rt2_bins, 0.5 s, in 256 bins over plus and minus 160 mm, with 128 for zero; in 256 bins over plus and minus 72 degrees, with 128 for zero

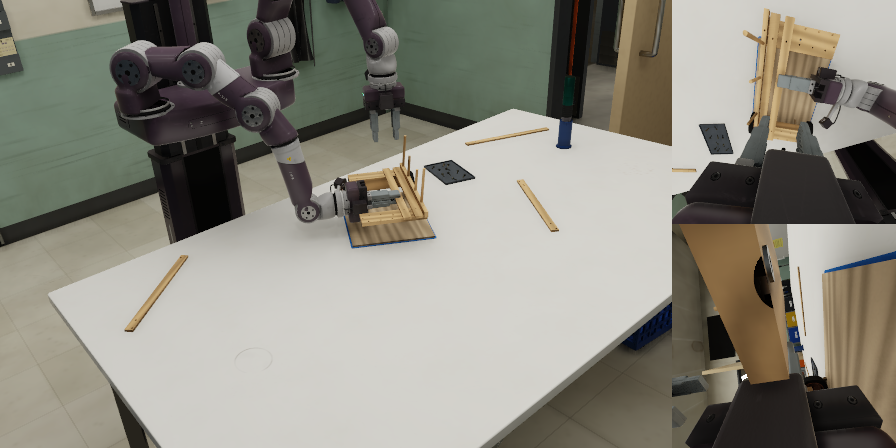R 469 242 83, 54 84 0, 0 0 -100, 5. L 430 254 237, 1 0 -100, -54 -84 0, 40. Base. Camera 1553 -748 794, -71 52 -47, 62 78 -8

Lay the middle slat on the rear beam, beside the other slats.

0 128 127 128 128 128 128 212 139 182 101 128 128 125 141 128 128 128
